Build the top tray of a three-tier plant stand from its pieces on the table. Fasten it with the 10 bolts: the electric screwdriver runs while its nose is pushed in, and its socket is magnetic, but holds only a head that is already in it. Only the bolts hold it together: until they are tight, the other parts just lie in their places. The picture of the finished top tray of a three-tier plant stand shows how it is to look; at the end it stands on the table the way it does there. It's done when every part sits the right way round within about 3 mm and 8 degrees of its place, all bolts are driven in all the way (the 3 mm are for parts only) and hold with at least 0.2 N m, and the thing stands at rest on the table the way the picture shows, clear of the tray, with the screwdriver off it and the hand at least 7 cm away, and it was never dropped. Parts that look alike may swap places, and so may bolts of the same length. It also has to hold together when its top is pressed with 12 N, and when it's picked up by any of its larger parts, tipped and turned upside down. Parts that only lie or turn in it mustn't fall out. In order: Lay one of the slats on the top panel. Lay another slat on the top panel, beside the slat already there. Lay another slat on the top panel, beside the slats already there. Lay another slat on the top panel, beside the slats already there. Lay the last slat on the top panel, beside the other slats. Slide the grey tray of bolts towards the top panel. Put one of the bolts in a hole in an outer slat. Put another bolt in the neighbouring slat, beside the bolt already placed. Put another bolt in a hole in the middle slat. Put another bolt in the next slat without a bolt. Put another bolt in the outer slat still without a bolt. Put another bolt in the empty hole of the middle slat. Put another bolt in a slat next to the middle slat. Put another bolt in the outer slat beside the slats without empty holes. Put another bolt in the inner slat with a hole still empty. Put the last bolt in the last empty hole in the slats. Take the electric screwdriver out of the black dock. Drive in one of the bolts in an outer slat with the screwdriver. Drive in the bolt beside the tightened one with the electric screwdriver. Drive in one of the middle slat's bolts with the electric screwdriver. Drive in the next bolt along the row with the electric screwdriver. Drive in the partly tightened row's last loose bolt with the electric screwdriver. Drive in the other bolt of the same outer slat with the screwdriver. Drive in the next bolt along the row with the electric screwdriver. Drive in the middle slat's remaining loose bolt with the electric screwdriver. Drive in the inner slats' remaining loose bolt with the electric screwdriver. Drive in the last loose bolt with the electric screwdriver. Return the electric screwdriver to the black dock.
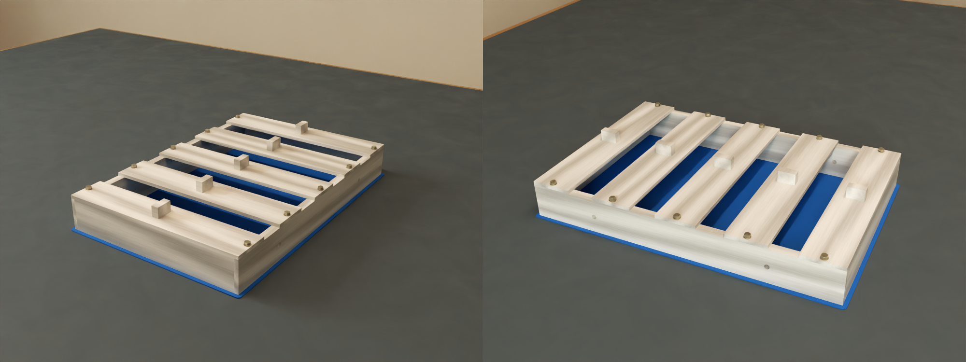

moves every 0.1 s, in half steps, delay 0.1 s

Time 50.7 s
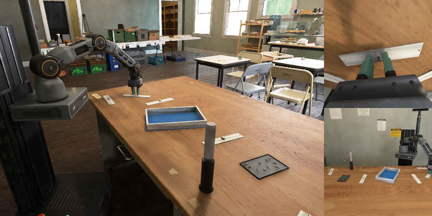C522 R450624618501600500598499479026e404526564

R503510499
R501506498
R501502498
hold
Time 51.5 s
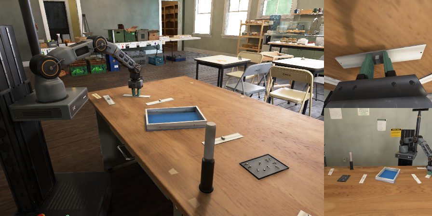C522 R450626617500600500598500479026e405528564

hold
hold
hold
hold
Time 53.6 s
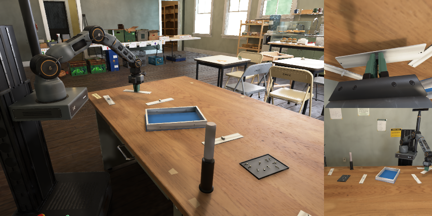C522 R454613604500600500593500464007e405513556

R527478403499532502500
R527482403499532502500
R527484403498532499500
R526484402498534499500
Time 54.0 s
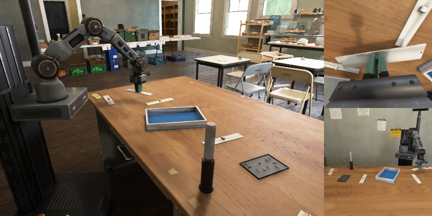C522 R460608581500600501581501441007e408502542

R525486404499534502500
R524490405499534502500
R523492407498534499500
R524496405498534499500
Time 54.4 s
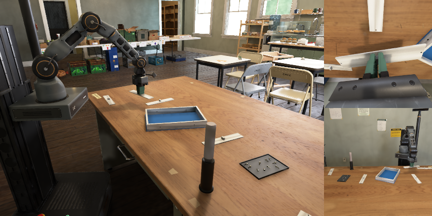C522 R465605563499600501566501424007e409498534

R526498402500534500500
R528500401500534500500
R528500401498532499500
R527504403497530501500
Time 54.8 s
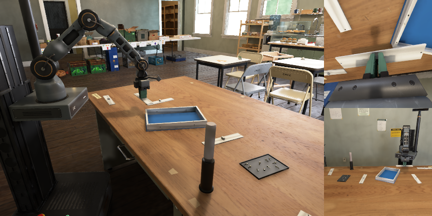C522 R470604541500600501544501410007e411497523

R526508405499528502500
R528512406500528500500
R529518413500526500500
R522528428498520499500
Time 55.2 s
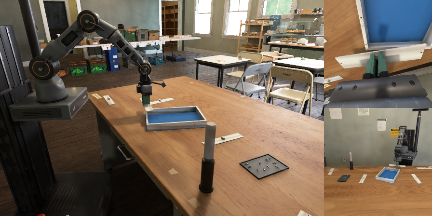C522 R477606518499600501520501402007e416500511

R517534445498516499500
R509530468
R502524488
R500518496
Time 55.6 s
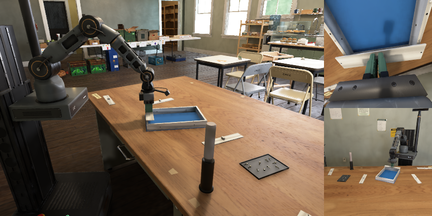C522 R480613508499600500511500401007e420505507

R501512498
hold
hold
R499500502500502500500
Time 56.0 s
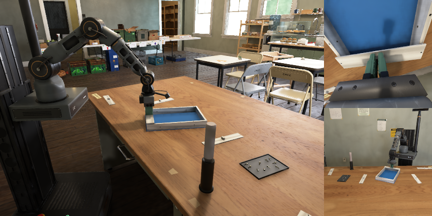C522 R480615507500600500511500401007e421506507

hold
R500500500500500500500
hold
hold
hold
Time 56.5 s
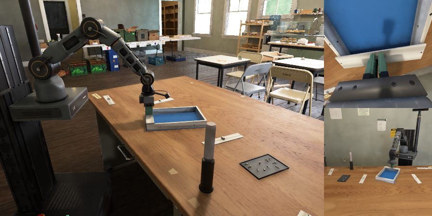C522 R480615507500600500511500401007e421506507

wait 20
R503500499
R503502499
R503504499
R502506501
hold
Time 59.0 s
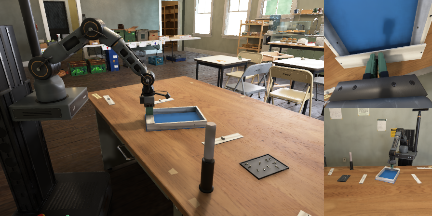C522 R481616507500600500511500401007e421506507

R500502500
hold
R500502500
R502502501
R502502501
hold
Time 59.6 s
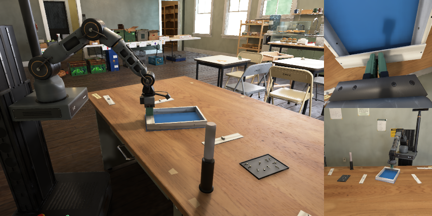C522 R481616507499600500511500401007e422507507

R500504500
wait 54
R500502500500500500519
hold
hold
hold
hold
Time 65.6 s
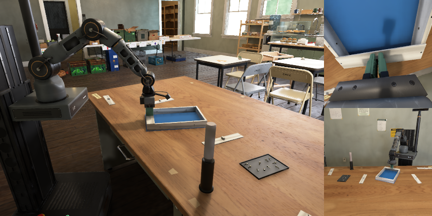C522 R481617507500600500511500401011e422507507

hold
hold
R500486500
R496466502500498500500
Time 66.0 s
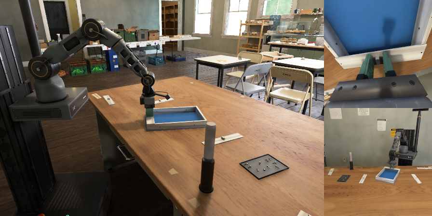C522 R481617507500600500511500401026e422507507

R477456524500496500500
R458456550500494500500
R445466565500494500500
R440478569500494500500
